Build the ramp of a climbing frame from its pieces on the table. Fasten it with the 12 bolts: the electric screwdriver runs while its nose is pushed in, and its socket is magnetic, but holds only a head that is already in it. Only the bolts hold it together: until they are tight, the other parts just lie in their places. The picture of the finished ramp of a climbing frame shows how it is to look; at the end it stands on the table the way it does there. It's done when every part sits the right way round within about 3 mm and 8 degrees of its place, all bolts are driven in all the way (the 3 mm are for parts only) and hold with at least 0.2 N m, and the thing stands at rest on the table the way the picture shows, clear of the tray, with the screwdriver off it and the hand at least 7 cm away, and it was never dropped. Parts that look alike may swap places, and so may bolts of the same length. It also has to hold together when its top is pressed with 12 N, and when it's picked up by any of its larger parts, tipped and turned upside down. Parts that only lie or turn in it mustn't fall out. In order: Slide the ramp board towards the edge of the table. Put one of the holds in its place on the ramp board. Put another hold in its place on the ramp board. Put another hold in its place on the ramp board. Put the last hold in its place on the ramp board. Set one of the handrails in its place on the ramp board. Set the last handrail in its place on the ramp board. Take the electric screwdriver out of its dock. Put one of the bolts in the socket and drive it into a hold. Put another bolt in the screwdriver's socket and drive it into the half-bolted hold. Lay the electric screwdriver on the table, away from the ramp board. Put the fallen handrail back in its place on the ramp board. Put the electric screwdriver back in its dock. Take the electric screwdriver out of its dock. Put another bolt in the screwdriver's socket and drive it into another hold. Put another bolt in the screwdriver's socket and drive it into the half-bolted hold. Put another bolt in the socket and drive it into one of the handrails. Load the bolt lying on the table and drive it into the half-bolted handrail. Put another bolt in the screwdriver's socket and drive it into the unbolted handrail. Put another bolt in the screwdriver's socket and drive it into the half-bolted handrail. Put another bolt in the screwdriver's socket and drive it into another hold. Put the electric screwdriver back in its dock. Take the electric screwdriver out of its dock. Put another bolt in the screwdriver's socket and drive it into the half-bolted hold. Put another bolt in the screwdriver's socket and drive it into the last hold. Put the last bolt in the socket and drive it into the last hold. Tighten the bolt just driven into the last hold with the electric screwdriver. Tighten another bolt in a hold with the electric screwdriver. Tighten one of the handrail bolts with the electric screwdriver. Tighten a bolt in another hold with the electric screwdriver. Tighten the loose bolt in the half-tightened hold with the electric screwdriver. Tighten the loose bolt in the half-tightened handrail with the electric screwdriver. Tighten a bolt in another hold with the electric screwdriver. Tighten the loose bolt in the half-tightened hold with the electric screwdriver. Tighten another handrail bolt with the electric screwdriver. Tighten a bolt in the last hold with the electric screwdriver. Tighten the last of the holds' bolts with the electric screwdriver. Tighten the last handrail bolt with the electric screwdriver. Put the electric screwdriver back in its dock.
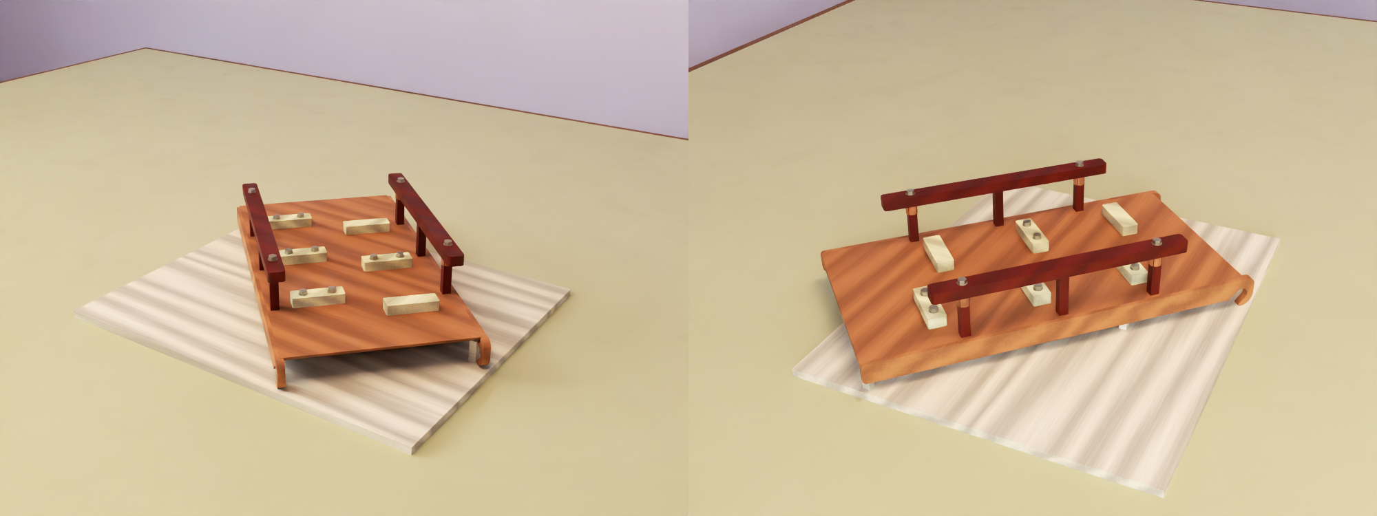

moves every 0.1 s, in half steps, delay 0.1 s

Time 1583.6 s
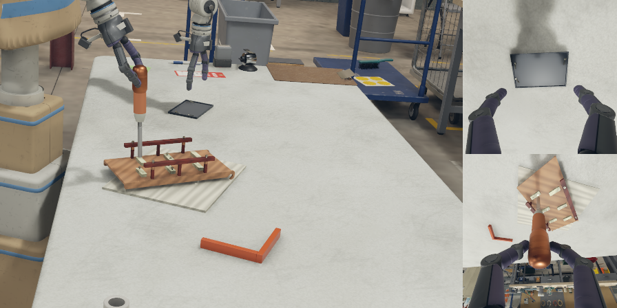C521 R458617671551586497512496599029t500476645i500521646e401538629 L488658818500600499532500595114t500566646i500435647e456566854

hold
hold
hold
hold
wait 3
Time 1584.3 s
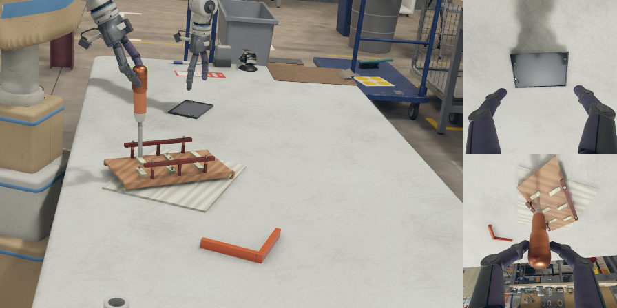C521 R458617671551586497512496599029t500476645i500521646e401538629 L488658818500600499532500595114t500566646i500435647e456566854

hold
hold
hold
hold
hold
hold
hold
hold
hold
Rt500524490
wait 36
R498494500
R498492500
R498482500500500502500
R500466498501500504500
R504448497501500506500
